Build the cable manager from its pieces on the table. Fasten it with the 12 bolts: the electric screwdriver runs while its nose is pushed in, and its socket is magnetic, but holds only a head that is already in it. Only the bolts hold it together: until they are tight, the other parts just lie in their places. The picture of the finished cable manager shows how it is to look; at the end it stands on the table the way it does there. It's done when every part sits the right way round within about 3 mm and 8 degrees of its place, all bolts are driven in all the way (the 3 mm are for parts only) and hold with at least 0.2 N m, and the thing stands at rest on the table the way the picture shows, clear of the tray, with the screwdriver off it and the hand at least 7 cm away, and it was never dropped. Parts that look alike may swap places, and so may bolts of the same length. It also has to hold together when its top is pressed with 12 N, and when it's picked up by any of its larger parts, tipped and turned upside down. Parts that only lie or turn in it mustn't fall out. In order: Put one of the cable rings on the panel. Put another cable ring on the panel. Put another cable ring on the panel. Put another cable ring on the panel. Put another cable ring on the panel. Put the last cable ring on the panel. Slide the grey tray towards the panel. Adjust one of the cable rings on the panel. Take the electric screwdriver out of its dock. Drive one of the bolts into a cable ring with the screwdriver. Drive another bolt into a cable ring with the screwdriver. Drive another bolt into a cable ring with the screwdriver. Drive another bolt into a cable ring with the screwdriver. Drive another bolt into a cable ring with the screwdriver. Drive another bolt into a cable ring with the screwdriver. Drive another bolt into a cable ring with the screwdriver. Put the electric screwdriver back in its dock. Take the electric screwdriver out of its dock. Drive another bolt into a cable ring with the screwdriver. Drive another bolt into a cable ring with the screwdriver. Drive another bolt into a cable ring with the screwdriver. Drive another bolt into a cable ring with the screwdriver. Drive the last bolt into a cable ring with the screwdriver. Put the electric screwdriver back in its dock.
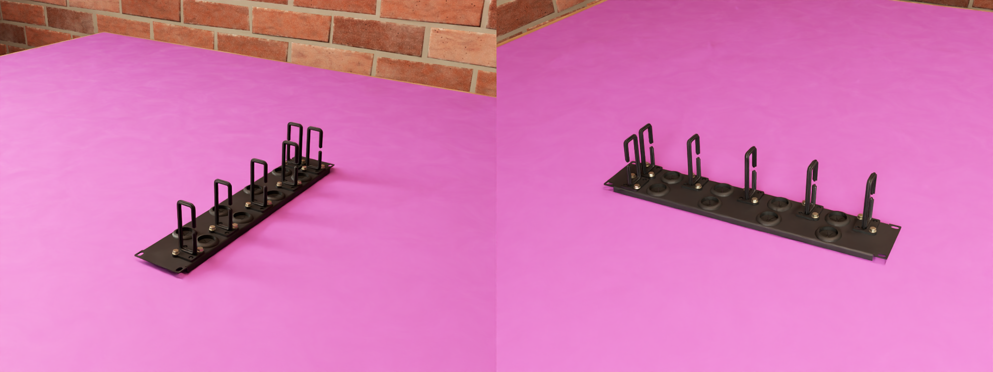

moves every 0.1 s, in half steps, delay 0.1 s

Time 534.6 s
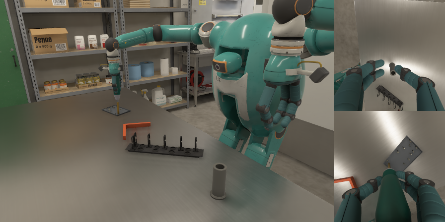C521 R431590562500600501497499600026t500478644i512521646m488521646e487521611 L559556372500600500415500448022t500520645i512481647m488482646e632507386

R500484500
R500474500
R499466498
R499468498
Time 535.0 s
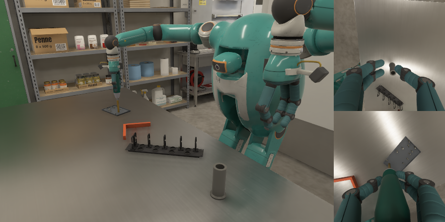C521 R431586562500600501497499600026t500478645i512521646m488521646e487520611 L559555372500600500415500448022t500520645i512481647m488482646e632507386

R500470500
R500476500
R500484500
R500490500
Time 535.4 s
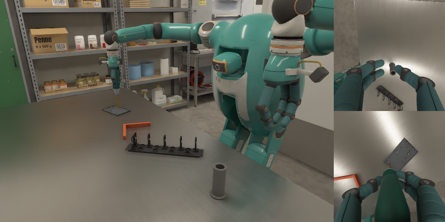C521 R431581562500600501497499600026t500478645i512521646m488521646e487518611 L559556372500600500415500448022t500520645i512481647m488482646e632507386

hold
hold
hold
hold
hold
hold
hold
hold
Rm500480492
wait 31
R502494499
R502490499
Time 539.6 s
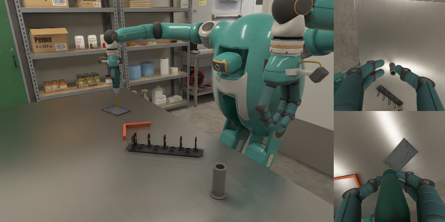C521 R431581562501600501497499600026t500478645i512521646m488521646e487518611 L559556372500600500415500448022t500520645i512481647m488482646e632507386

R500486500500496500500
R500482503500490500500
R500478503500482500500
R500478503500472500500
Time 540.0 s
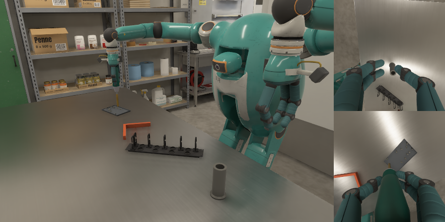C521 R431577563500600501490499600026t500478645i512521646m488521646e488516611 L559556372500600500415500448022t500520645i512481647m488482646e632507386

R497484503500462500500
R496492501500456500500
R493498498500450500500
R493504495501448502500
